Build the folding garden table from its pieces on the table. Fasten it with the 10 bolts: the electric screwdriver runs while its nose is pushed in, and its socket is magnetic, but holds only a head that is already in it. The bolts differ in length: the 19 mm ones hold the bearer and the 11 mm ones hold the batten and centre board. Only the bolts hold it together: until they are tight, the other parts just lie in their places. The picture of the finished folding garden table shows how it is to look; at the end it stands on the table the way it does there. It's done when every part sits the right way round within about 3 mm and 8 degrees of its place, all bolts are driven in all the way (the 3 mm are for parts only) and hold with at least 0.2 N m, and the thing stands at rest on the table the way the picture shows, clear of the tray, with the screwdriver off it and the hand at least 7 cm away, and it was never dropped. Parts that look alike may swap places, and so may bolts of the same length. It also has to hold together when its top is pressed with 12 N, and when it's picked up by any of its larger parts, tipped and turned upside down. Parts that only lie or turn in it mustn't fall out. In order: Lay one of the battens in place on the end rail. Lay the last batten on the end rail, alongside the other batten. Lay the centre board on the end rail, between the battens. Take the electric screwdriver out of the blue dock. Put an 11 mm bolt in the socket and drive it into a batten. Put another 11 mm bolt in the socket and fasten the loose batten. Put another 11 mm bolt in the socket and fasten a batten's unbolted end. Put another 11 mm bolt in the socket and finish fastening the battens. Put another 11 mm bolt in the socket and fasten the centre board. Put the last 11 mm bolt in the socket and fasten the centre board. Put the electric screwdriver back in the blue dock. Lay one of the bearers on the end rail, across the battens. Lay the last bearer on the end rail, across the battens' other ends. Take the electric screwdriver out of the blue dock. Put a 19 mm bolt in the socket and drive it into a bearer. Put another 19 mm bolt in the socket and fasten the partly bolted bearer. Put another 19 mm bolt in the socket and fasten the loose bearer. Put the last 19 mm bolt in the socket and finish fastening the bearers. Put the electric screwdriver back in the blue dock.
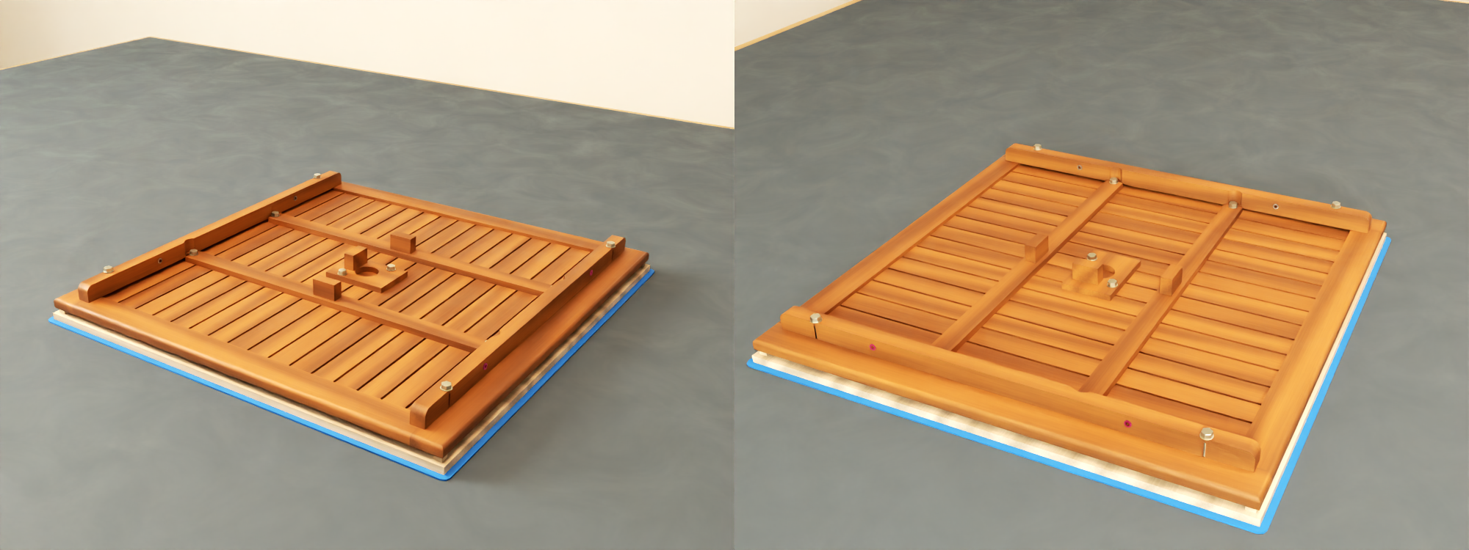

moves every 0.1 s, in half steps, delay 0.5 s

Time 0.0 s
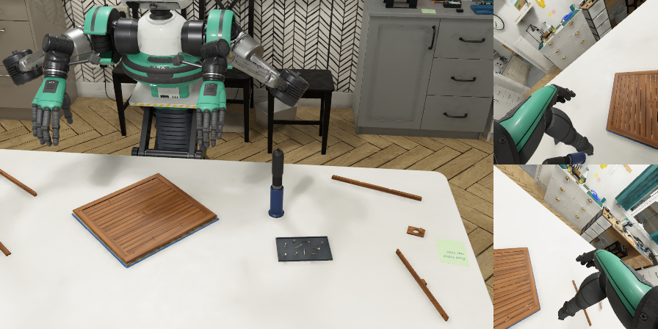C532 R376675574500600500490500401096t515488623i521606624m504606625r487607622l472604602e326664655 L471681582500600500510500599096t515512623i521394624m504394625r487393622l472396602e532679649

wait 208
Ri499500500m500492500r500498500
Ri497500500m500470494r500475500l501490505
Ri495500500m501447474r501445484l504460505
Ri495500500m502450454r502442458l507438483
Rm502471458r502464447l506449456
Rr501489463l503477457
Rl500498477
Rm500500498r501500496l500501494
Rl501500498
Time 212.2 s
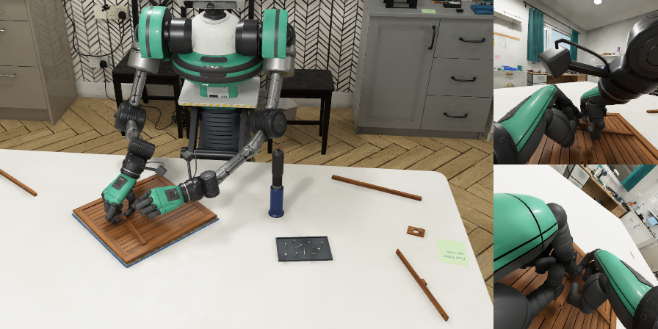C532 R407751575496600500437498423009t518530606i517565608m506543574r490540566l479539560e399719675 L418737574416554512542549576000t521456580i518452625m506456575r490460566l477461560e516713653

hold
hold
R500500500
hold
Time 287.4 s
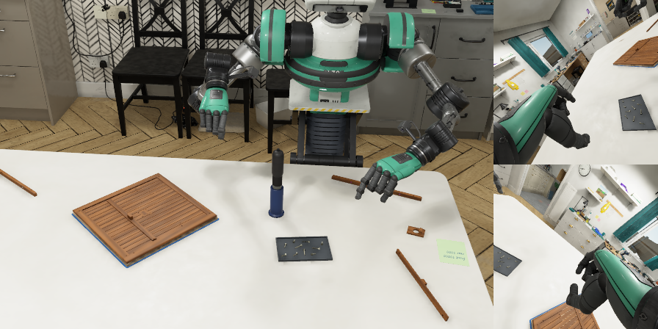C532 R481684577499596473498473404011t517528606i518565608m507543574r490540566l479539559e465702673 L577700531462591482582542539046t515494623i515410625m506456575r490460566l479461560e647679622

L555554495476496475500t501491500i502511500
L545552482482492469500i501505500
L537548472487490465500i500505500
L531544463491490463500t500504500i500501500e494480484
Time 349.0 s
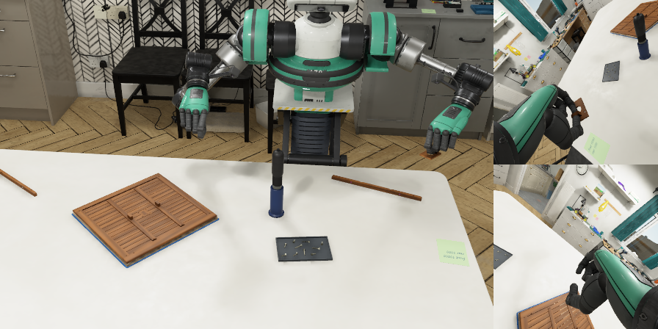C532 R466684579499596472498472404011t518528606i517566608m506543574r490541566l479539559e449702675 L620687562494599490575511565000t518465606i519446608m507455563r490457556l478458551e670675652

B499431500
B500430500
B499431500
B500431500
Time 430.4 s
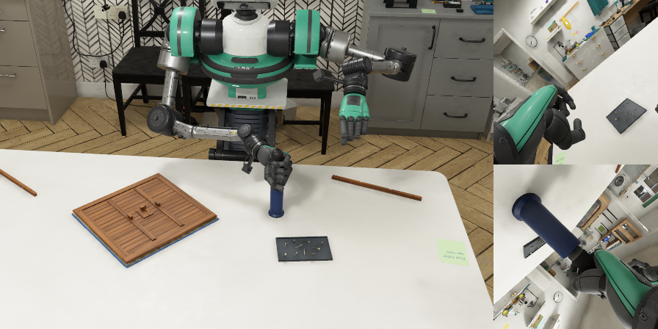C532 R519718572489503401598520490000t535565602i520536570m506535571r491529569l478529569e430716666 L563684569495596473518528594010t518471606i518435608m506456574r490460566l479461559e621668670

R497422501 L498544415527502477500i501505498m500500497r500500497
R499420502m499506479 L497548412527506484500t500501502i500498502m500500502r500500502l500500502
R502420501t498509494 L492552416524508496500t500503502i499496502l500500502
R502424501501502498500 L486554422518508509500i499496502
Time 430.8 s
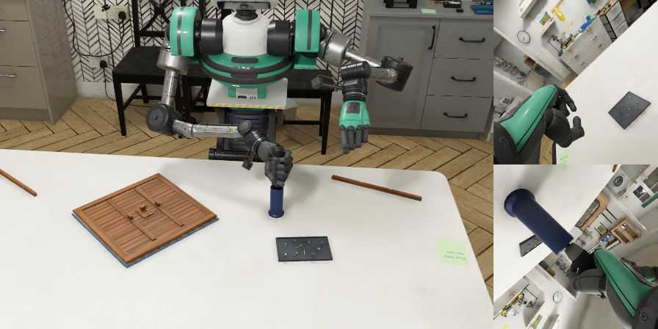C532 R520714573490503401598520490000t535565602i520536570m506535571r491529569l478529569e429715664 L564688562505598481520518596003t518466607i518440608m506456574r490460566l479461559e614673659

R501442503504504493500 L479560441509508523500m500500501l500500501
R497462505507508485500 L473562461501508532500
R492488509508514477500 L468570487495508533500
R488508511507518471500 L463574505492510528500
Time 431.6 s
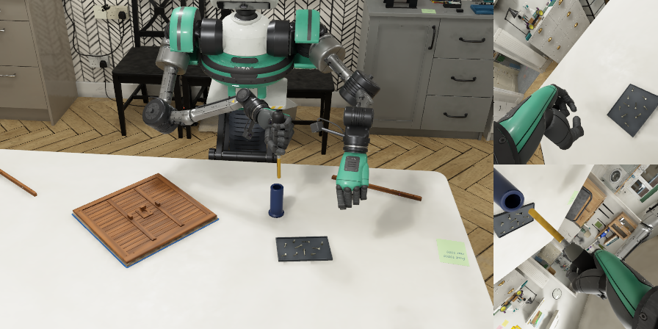C532 R519688573487506401598515489000t535565603i520536570m505535571r491529569l478529569e430707655 L560709534507599509530489595002t518466606i518440608m506456574r490460566l479460559e583674632

R483520508506518466500 L463564531495508492500
R484516506503518466500t498509494 L475544524497506493500
R485518505501518465500e516522534 L487522513
R486518503501516465500e506514523
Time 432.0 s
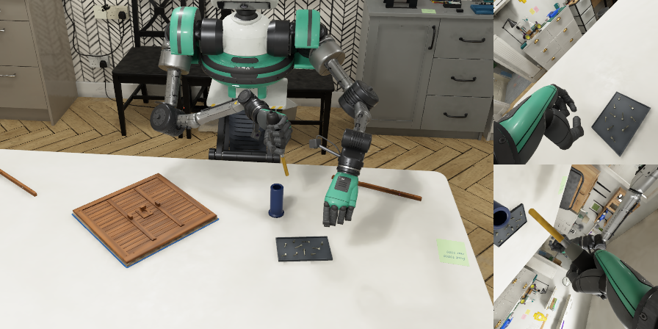C532 R516691575477515404597496476000t535565602i520536570m505535571r491529569l478529569e435714662 L551725536494600504538498592002t518466606i518440608m506457574r490460566l479460559e585685637

R486516500500516464500 L500500500
R484516499500516464500m500506480e508510522
R485514497498514463500r498510479e500506512
R484512492497512465500
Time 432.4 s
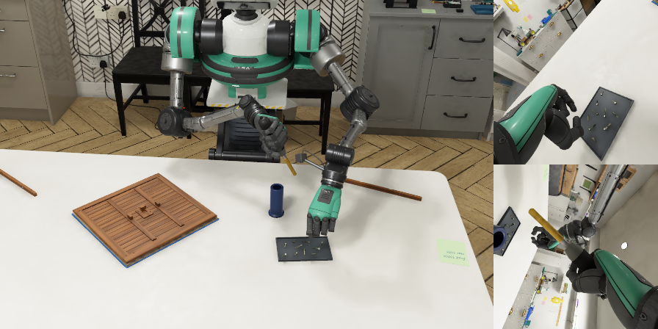C532 R513695576471524407591477466000t535565602i520536570m505535571r491529568l478529569e439721670 L545737542499600500543500590002t518466606i518440608m506457574r490460566l479460559e587691641

R483514486496510462500e500504507
R483512486496510462500r499510479e494500501
R478514483496510462500m499506480
R477516480496508462500e500504507
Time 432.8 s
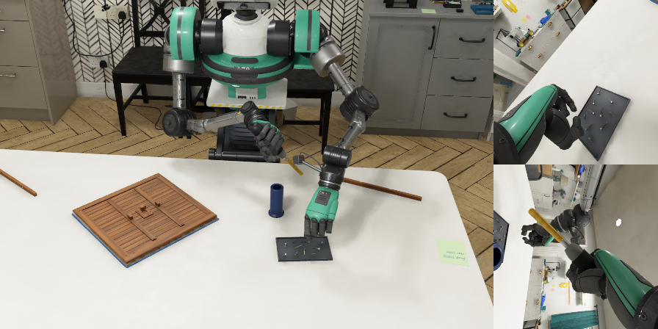C532 R510699577467532411578456456000t536565602i520536570m505535571r491529568l478529569e441723676 L543739543500600500544500590002t518466606i518440608m506457574r490460566l479460559e587692642

R475522476499504461500e490500501
R472526473502500461500e477494492
R468530468506498461500
R465536466509496463500e481498497
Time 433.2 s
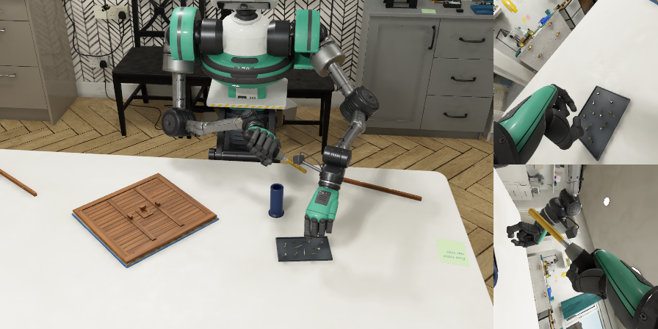C532 R506703574470538413558434452000t536565602i520536570m506535571r491529568l478529569e440724677 L543739543500600500544500590002t518466606i518440608m506457574r490460566l479460559e587692642

R463544464516494465500e469492489
R460550462519492467500t498509494e459486483
R457552463522492469500
R457558467526492471500
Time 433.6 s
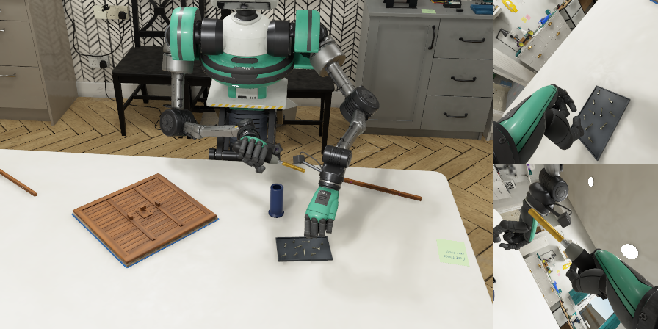C532 R501708569478544413537421451000t536565602i520536570m505535571r491529568l478529569e438724677 L543739543500600500544500590002t518466606i518440608m506457574r490460566l479460559e587692642

R459560468530492476500m500506480
R459562468533494478500
R459562468534494481500r499510480
R462560471531494482500
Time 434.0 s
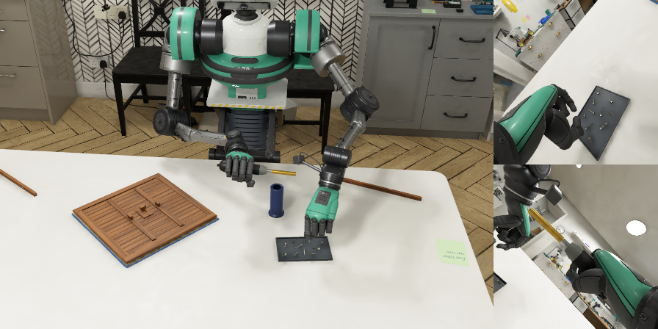C532 R496716563492554416521418446000t536565602i520536570m505535571r491529568l478529569e432722675 L543739543500600500544500590002t518466606i518440608m506457574r490460566l479460559e587692642

R469546478524494485500
R478530486518496490500t498508494
R490512493510498495500
R497502498
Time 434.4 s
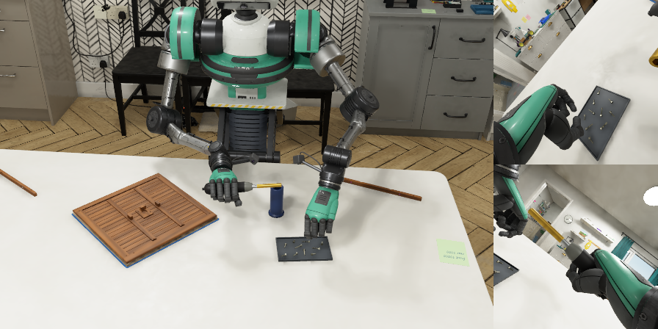C532 R488729556507568427510427433000t536565602i520536570m505535571r491529568l479529569e427720673 L543739543500600500544500590002t518466606i518440608m506457574r490460566l479460559e587692642

hold
hold
Rt498508495
Rl498511476
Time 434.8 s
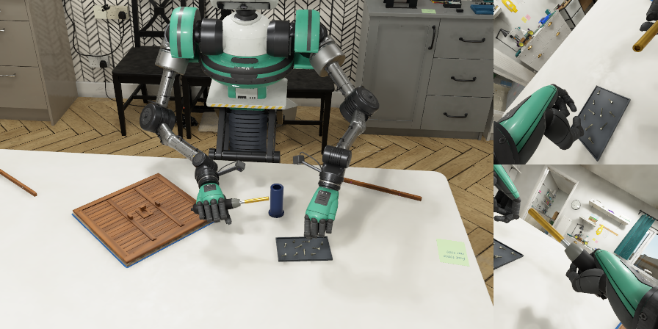C532 R482741551519579441504440420000t536565602i520536570m505535571r491529568l479529569e423717669 L543739543500600500544500590002t518466606i518440608m506457574r490460566l479460559e587692642

Rt498508496
hold
Rt498508495
hold
Rl499511476
Rr498511481
hold
hold
hold
Rl500512476
Rr499511481
hold
hold
Rm500506481
hold
hold
hold
hold
Ri499507485m499506481l499511476
hold
hold
Rl499511476
hold
hold
hold
Rm500506481
hold
hold
hold
hold
hold
Rr498511482
hold
hold
hold
hold
hold
Ri500507485
hold
hold
Rr499511482
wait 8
Ri499507485
hold
Rr499511481
hold
hold
hold
hold
Rt498508495
hold
hold
hold
hold
hold
hold
hold
Rr498511481
hold
hold
hold
hold
hold
hold
hold
Rt497507494
hold
hold
Ri500507485
Rt498507496
hold
hold
R499496502t498507496
R491492506499504502500 L501498506496498502500
R481488511495508504500 L503496514491496503500
R465484525493514507500t498507496r499511481 L509492527483492504500
R447482537491522511500 L512486536477488506500
R430484545494528513500 L516484539472484510500
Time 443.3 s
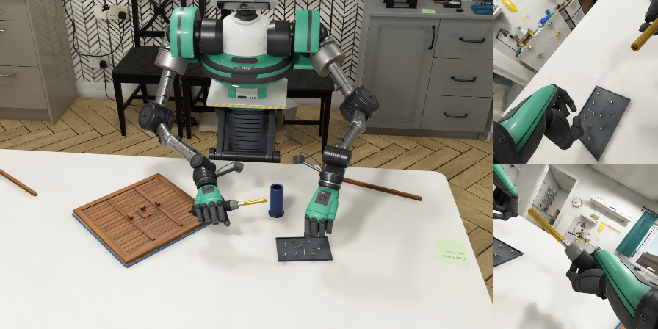C532 R481742551520580444504442419000t536566601i520536570m505535571r491529568l478529569e422716669 L543739543500600500544500590002t518466606i518440608m506457574r490460566l479460559e587692642

R425492547503532514500e479512544 L516484534471484512500
R427502543514530511500 L514486523471482512500
R435510539521528509500 L512488510472480513500
R450512530522520507500 L510494499480476513500
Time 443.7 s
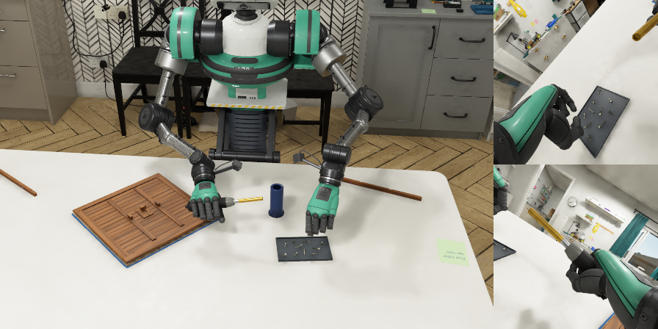C532 R475740553513579440501439421000t536565602i520536570m505535571r491529568l478529569e422718672 L544738546498600492540508591002t518466606i518440608m506457574r490460566l479460559e591693646

R466510519517514506500l498511476 L509498489485472512500
R482504510509508504500 L505506484493468510500
R493502503504504500500i499507485r499511482 L503510481499466509500
Rl499511476 L498514477506464506500
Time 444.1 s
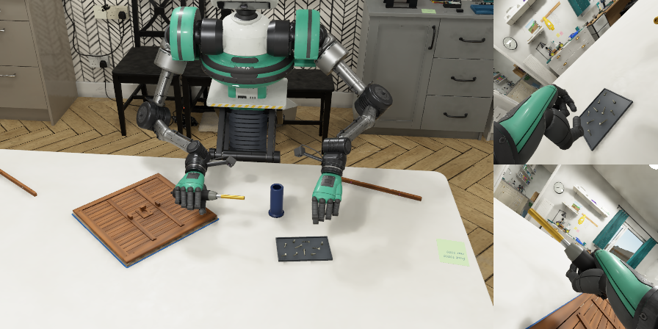C532 R460739562495581441489441420000t536565602i520536570m505535571r491529568l478529569e418721681 L547735551493596472528529592002t518466606i518440608m506457574r490460566l479460559e601696658

R500498500 L494518477512464503500
L490520479516464501500
L490520479519464500500
L489522481520466499500
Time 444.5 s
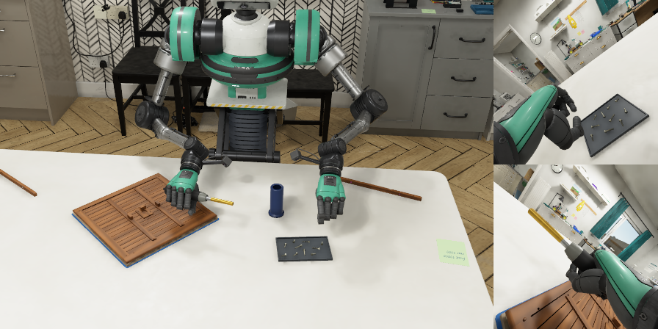C532 R454741566487585450484448416000t536565602i520536570m505535571r491529568l478529569e416721682 L549735548492592462506538592002t518466606i518440608m506457574r490460566l479460559e599703663

L488522482520466499500
L486522484520468499500
Rl499512476 L488518485520470499500
L490514489517476496500
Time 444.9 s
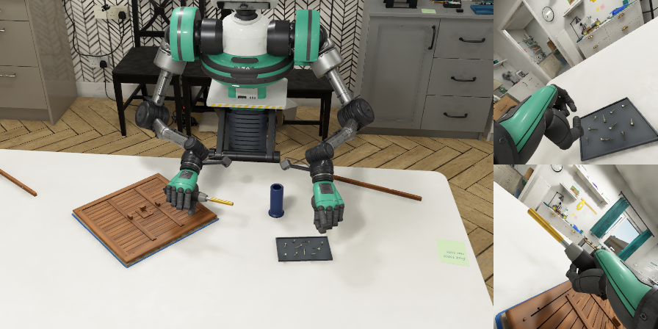C532 R454741566488586450483448416000t536565602i520536570m505535571r491529568l479528568e416721682 L548739544497595469482531594002t518466606i518440608m506457574r490460566l479460559e588708658

Rm501506482 L493510493511482498500
Ri500507485 L498504496506490499500
L500502500
Rt499508495
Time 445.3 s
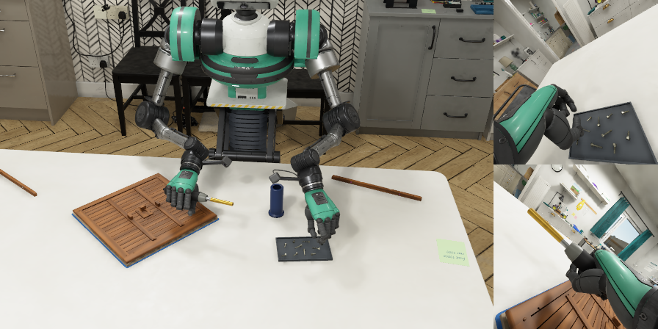C532 R454741566487586450483448416000t536565602i520536570m505535571r491529568l479528568e416721682 L546744541503598483461517590002t518466606i518440608m506457574r490460566l479460559e575708649

L499500502
Rm500506482
hold
Rr498511481l499513477
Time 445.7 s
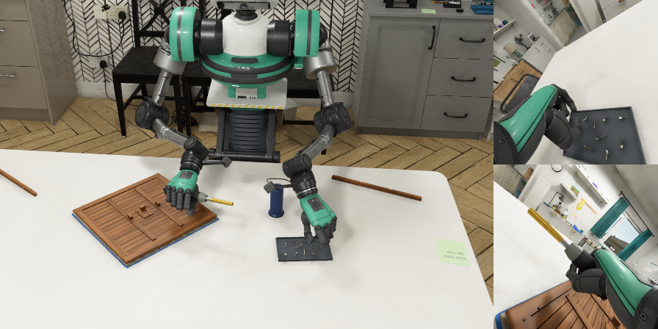C532 R454741566488586450483449416000t536565602i520536570m506535571r491529568l479528568e416721682 L545746540506599490451511587002t518466606i518440608m506457574r490460566l479460559e567705644

hold
hold
hold
Rm499506482
hold
Rt497507496
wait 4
Ri499507485
Rm500506481
hold
hold
hold
Rt498508495
hold
hold
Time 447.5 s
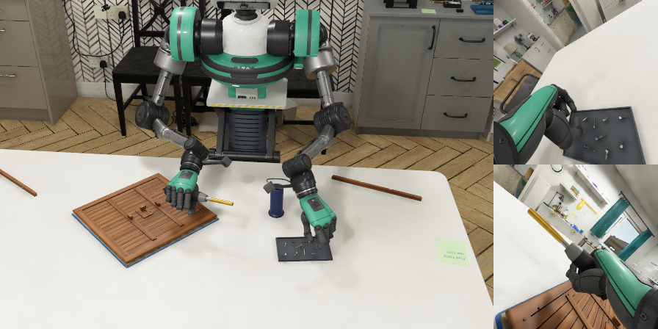C532 R454741566488586450483449416000t536565602i520536570m505535571r491529568l479528568e416721682 L545746540506599490451511587002t518466606i518440608m506457574r490460566l479460559e567705644

hold
hold
Ri500507485r499511482
hold
hold
hold
hold
Rl499513478
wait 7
Rl498512478
hold
hold
Rm501506482
hold
hold
L500502500
L500506500500498500500
Rt498508494m500506481 L500514500500494500500
L501520503500490500500
L501526503500490500500
L501528503500490500500
Rl499513478 L500524500500492500500
Rt498507496 L500518500
L502514501
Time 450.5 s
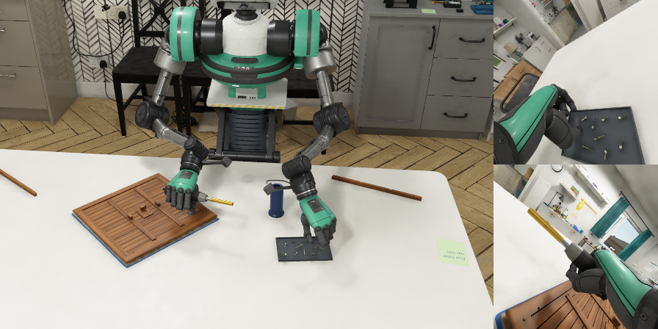C532 R454741566488586450483448416000t536565602i520536570m506535571r491529568l479528568e416721682 L545747540506599490450511586002t518466606i518440608m506457574r490460566l479460559e566705643

Rr498511481 L502510501
Rm499506481 L500508500
L500506500
L499506502t500500501
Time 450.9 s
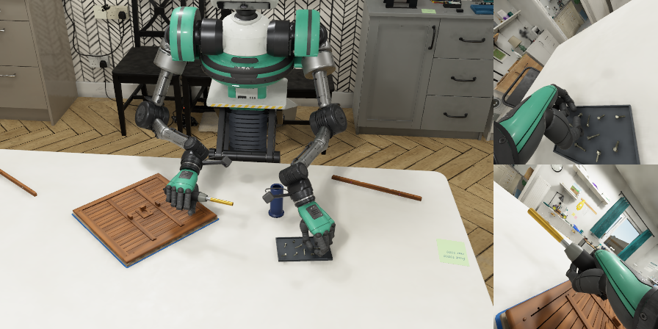C532 R454741566488586450483449416000t536566601i520536570m506535571r491529568l479528568e416721682 L545753540506599491444511582002t518466606i518440608m506457574r490460566l479460559e563706643

L500506500
L500506500
Lt500501502
Rr499511481
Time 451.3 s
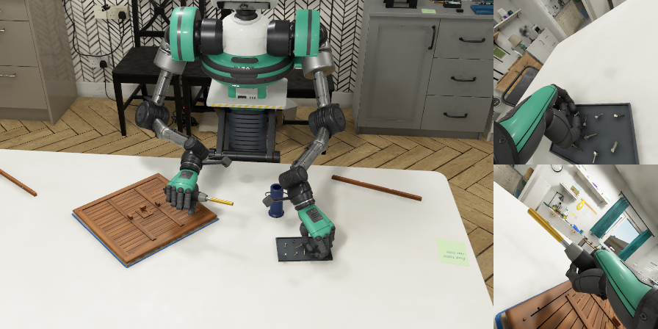C532 R454741566488586450483448416000t536565602i520536570m506535571r491529568l479528568e416721682 L545755540506599491444511582002t518466606i518440608m506457574r490460566l479460559e563706643

Lt501501503
hold
Rm500506482 Lt501502503
hold
Lt501499501i500503500
L502506501t501497501i501505500
Lt501497500i501505500e506496499
Li500505500
L503504499t500503501i500501500
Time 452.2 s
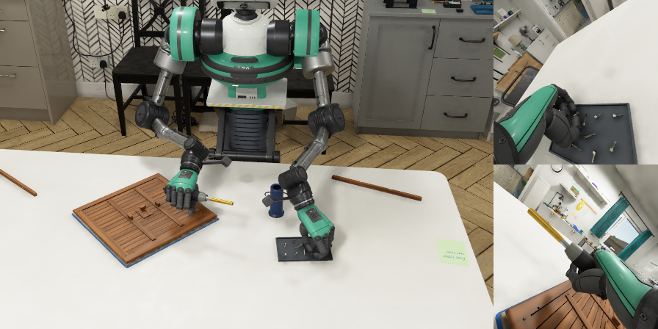C532 R454741566488586450483448416000t536565602i520536570m505535571r491529568l479528568e416721682 L544755540506599491444511582001t517465606i518440608m506457574r490460566l479460559e562706643

Lt500501500i500502499m500500499r500500499
Lt500498499i501504498m500500497r500500497l500500497
Rt497507496
Lm500500497r500500497
Lt500497499m500500497r500500497l501499498
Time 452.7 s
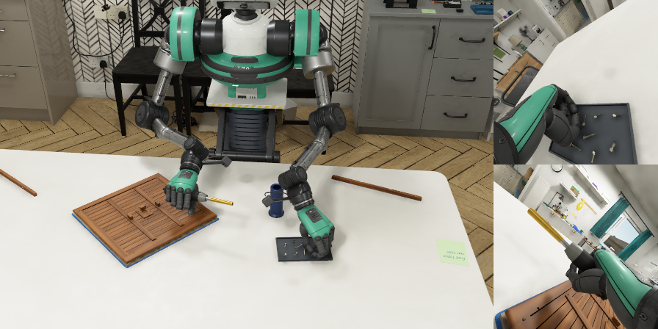C532 R454741566488586450483448416000t536565602i520536570m505535571r491529568l479528568e416721682 L545755540506599491444511582000t518461606i519446608m506457574r490460566l479460559e563705643

Lm500500497l501499498
Lm500500497r500499497l500499498
Lm500500497r500499497l500500498
Rt498507496 Lm500500497l500500498
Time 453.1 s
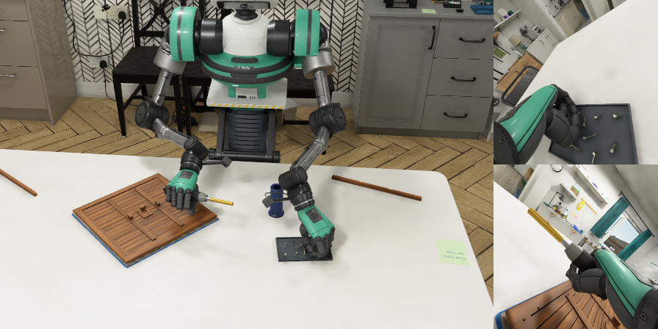C532 R454741566488586450483448416000t536565602i520536570m505535571r491529568l479528568e416721682 L545755539506599491444511582000t518461605i519448607m507457571r490460563l479460557e563705643

Lm500500497r500499498l500499498
Lm500499498
Lr500499499
Rt498507495m501506481 L501502503r500499499
